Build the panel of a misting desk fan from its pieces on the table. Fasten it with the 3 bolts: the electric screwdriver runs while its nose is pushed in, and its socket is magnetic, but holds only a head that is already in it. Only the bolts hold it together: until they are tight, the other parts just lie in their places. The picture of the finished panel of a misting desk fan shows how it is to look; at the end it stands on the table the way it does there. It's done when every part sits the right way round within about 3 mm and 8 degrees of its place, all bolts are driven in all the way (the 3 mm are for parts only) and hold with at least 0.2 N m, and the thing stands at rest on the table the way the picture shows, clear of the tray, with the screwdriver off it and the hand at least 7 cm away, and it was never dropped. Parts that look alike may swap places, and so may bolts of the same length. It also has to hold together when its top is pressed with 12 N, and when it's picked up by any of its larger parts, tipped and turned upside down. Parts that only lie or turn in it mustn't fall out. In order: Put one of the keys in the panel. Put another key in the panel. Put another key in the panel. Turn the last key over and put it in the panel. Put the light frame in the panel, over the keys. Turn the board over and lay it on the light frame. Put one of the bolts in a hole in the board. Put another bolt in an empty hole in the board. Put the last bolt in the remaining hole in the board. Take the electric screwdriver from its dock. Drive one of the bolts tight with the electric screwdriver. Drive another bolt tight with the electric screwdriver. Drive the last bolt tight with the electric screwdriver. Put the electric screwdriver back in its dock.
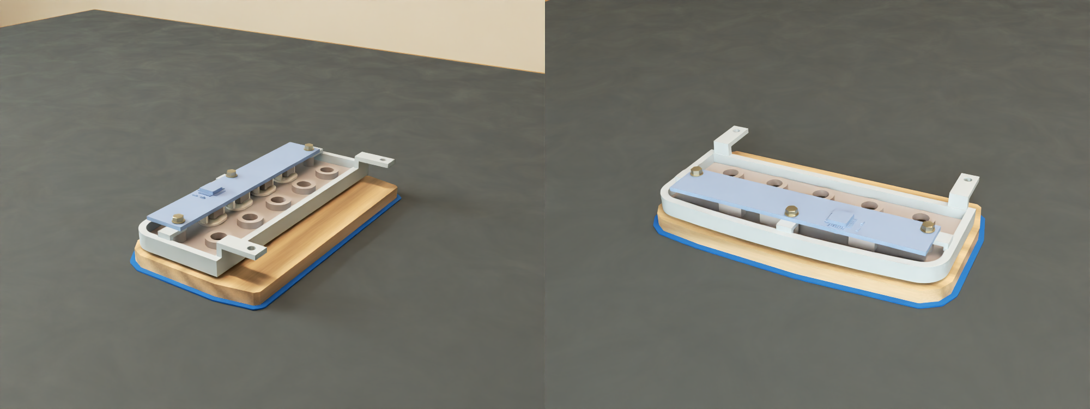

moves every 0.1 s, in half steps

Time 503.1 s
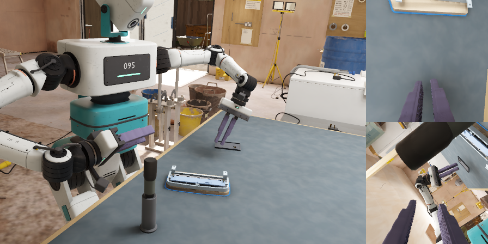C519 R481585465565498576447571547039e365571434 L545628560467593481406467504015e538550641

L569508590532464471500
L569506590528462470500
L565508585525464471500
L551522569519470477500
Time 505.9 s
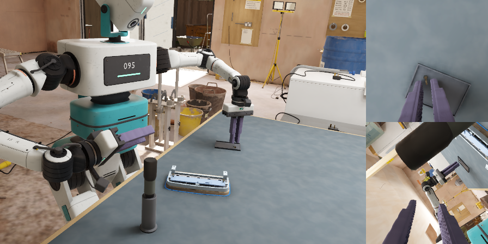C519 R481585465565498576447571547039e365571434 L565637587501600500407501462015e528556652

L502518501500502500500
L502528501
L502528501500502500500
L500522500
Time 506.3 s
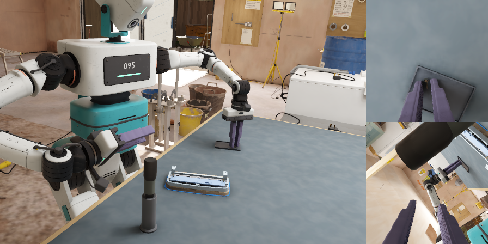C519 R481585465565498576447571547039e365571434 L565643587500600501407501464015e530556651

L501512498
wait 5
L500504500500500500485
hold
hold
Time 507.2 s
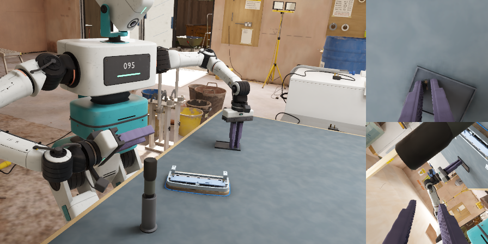C519 R480585465565498576447571547039e365571434 L565643587500600501407501464015e530556650

hold
hold
L500502504
L496500510
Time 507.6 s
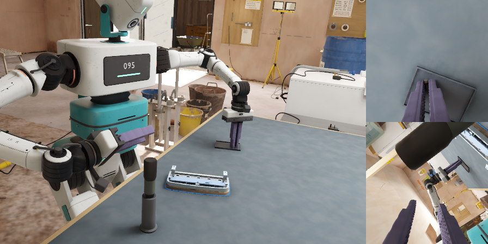C519 R480585465565498576447571547039e365571434 L565643587500600501407500464008e530556650

L494500517
L492500521500500500515
L493500515500500500507
L497500508
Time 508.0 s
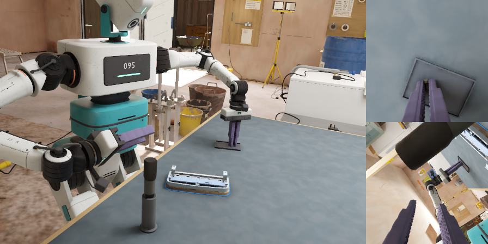C519 R481585465565498576447571547039e365571434 L564643591501600500407501464008e526557653

hold
hold
L501498494
L507496485
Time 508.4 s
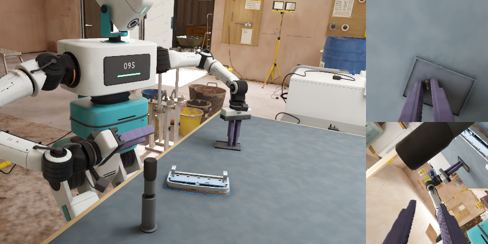C519 R481585465565498576447571547039e365571434 L564643590501600500407501464015e526557653

L509498482
L506500483
L504500490
L502498497
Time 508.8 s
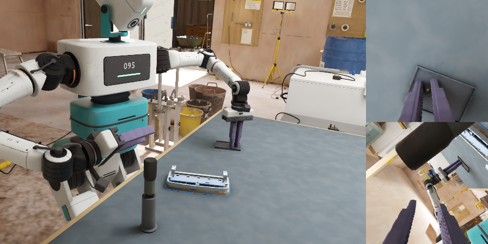C519 R481585465565498576447571547039e365571434 L565643587500600501407501464015e530556651

hold
hold
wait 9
L500504500500502500500
L500506500500502500485
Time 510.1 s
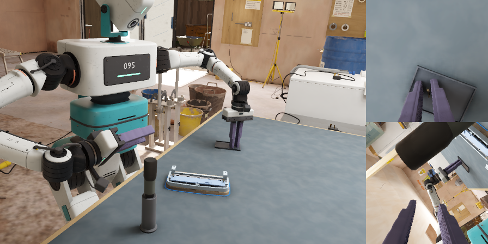C519 R481585465565498576447571547039e365571434 L565643587500600500407501464015e530556651

L502504501500502500500
hold
hold
L500502500
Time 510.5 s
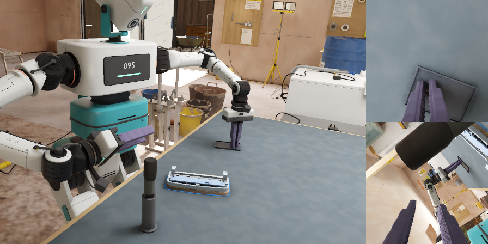C519 R481585465565498576447571547039e365571434 L566643587501600500406501465008e530556650

hold
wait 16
L500494500
L500478500
L497456493499502502500
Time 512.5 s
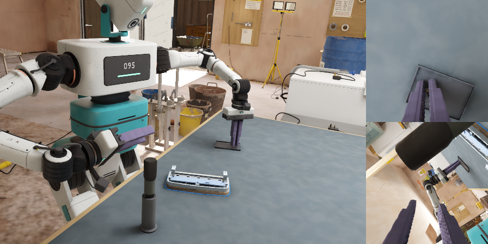C519 R481585465565498576447571547039e365571434 L565640587501600500406501465008e529556651

L488436478494506506500
L476434455486510508500
L464454426475518513500
L456476404466524517500
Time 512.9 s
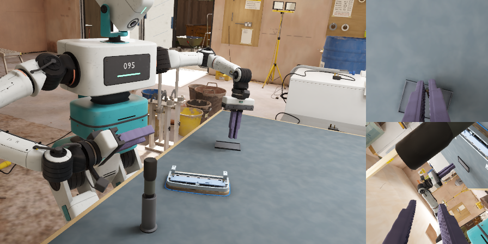C519 R480585465565498576447571547039e365571434 L559628574492599487403489476008e529555651

L454488396462526516500
L451492397460526515500
L450492398458526514500
L450490398458524511500
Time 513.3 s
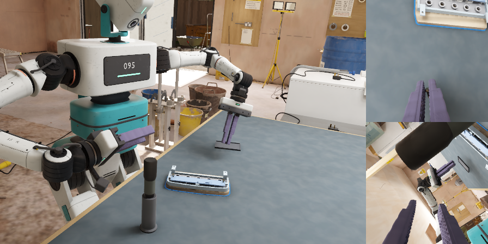C519 R481585465565498576447571547039e365571434 L549626552477590462403476501008e534553647

L451488397456522510500
L451488397454522509500e526492469
L451488397454520506500
L451488397455518505500
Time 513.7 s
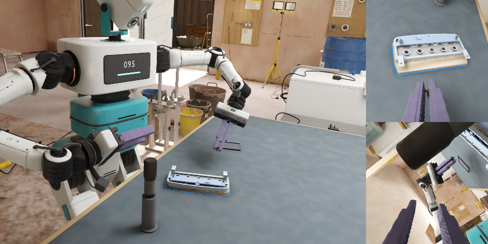C519 R481585465565498576447571546039e366570434 L537623529464571440407474526008e540552639

L456486397453516504500e532508452
Re498506499 L457484398451514503500
L457486403452512501500e527536449
L457488407452512501500
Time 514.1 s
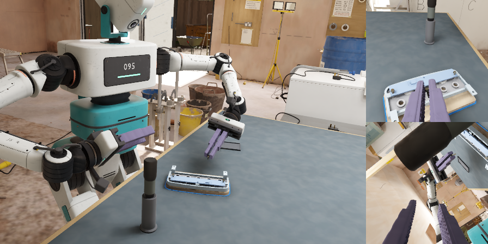C519 R481585465565498576447571547039e365571434 L528619507455546424411485544008e546557628

L457490407453510499500
L459508418458506500500
L471530440468502499500
L484544464479500499500
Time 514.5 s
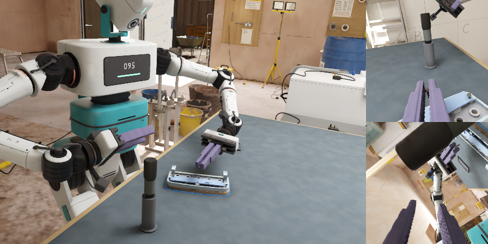C519 R481585465565498576447571547039e365571434 L520623491451524416414498551008e549573617

L492544486
L497532498
L497516501500500500500
hold
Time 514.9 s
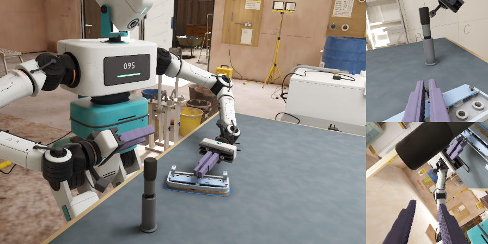C519 R481585465565498576447571547039e365571434 L519628490451522416414500550008e547580614

L500502500
hold
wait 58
L500506500496500495500
L500512500493500493500
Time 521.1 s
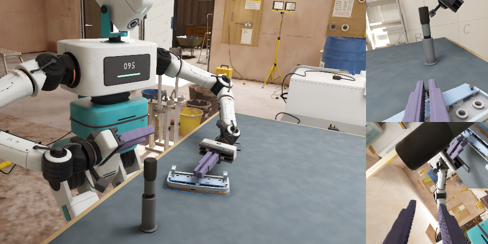C519 R481585465565498576447571547039e365571434 L519629490451522416414501550008e547580614

L500514500493500496500
L500512500
hold
hold
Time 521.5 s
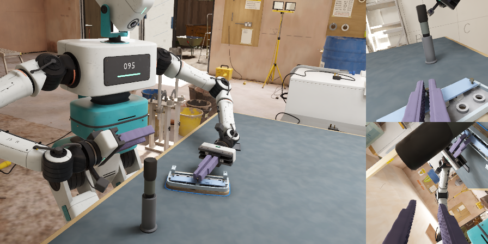C519 R481585465565498576447571547039e365571434 L519631490451520415414505550008e546583614

hold
hold
hold
hold
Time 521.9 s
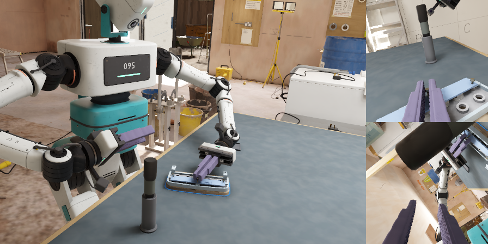C519 R481585465565498576447571547039e365571434 L519631490451521415414504550008e546583614

hold
hold
hold
hold
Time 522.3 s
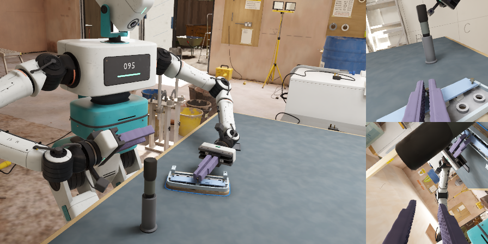C519 R481585465565498576447571547039e365571434 L519631490451521415414504550008e546583614

hold
hold
hold
hold
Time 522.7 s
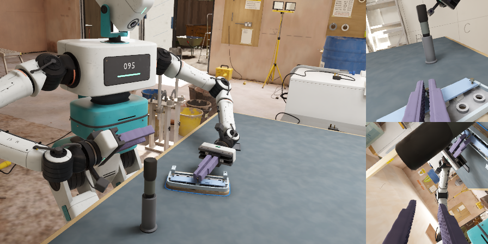C519 R481585465565498576447571547039e365571434 L519631490451520415414504550008e546583614

hold
hold
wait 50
L500504500
L502506501e503496495
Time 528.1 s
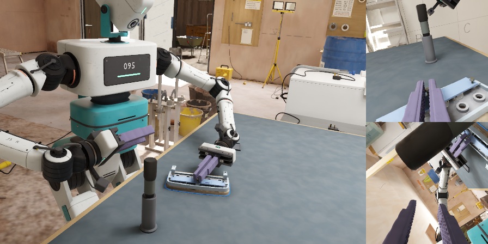C519 R481585465565498576447571547039e365571434 L519632490451520415414504550008e546583614

L500506500
L501506498501500498514
L500506500501500498507
L500502500500500500500
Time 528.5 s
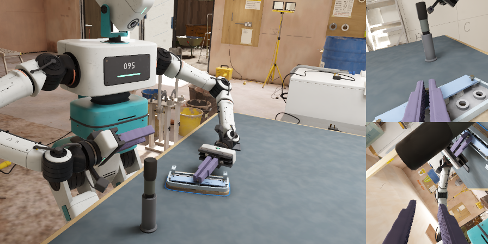C519 R481585465565498576447571547039e365571434 L519633490452521415414505550008e546583613

hold
hold
hold
hold
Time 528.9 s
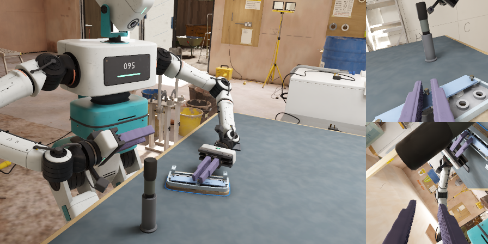C519 R481585465565498576447571547039e365571434 L519633490451521415414505550015e546583613

hold
hold
hold
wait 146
R500496500 L500496500
